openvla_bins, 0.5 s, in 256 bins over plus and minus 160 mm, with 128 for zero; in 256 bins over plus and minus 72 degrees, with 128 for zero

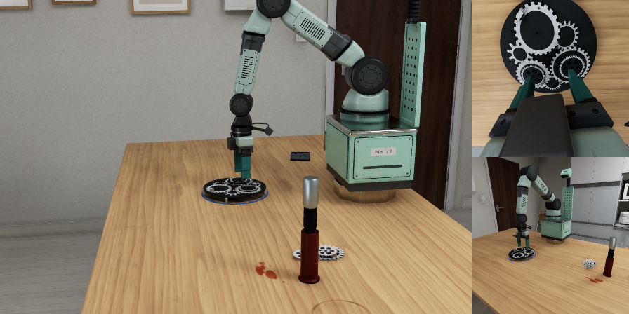R 21 47 1825, 2 97 25, -27 -24 93, 70. Camera 594, -2 -97 -26

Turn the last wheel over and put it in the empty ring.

152 142 41 128 128 128 189
